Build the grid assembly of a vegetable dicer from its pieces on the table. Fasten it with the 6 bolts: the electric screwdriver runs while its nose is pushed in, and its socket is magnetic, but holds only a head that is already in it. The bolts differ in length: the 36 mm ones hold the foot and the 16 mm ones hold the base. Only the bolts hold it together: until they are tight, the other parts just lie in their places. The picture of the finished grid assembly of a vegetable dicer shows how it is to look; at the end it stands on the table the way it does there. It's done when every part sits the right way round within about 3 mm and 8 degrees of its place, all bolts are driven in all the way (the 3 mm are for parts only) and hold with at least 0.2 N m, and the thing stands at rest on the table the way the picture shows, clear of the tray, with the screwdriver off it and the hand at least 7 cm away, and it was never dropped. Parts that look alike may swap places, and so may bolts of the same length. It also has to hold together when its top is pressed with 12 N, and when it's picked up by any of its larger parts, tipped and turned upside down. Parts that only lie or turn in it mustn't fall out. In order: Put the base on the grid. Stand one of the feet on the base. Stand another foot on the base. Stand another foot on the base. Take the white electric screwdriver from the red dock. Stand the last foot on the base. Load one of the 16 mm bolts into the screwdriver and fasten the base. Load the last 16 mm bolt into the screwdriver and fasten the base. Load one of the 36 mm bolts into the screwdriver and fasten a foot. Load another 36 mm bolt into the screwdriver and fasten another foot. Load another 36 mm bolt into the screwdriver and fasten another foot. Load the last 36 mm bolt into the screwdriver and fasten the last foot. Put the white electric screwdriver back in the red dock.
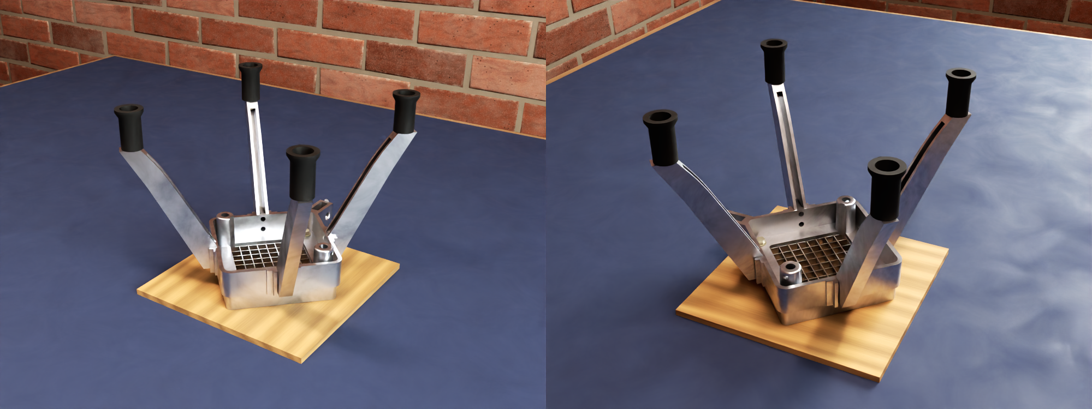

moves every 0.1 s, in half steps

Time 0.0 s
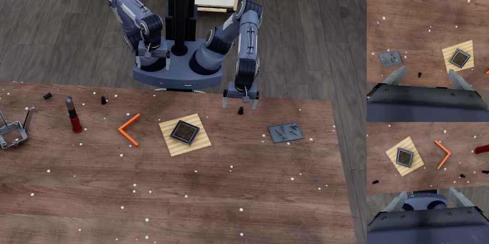C554 R474834565500600500400500505110e429781628 L564849524500600500400500505110e573788602

R500498503 L500498503
hold
hold
hold
R499500501
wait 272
R492500500500502500462 L505504506499498501460
R476504495500506500500 L518510514499496501460
R458508487499516499500 L532518523496486504460
R441510480497530497500 L543522529490472509460
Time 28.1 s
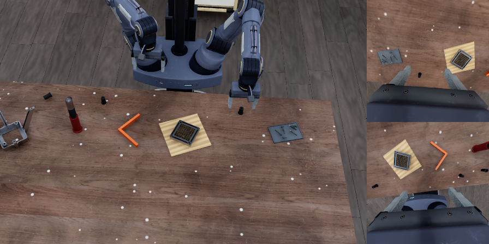C554 R468836562501600500401501513100e427781629 L568852527498600498400498498081e574787605

R433510477496542498500 L550524531487460515460
R432510476494550497500 L551522529488454519468
R432512476496554496500 L551522529489454521500
R426512475496556496500 L551524532488452522500
R425512477496554496500 L554524535489452524500
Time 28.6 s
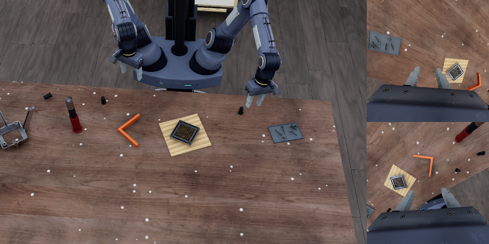C554 R451839556503600496415504552072e424782633 L580858534485598484409480463042e579785619

R425512477497554494500 L555524534490452525500
R425514474497554494500 L557524532493454528500
R425514474497554494500 L557524532496456528500
R426512475497552494500 L557524532496456528500
R423512475499554493500 L556526535496456531500
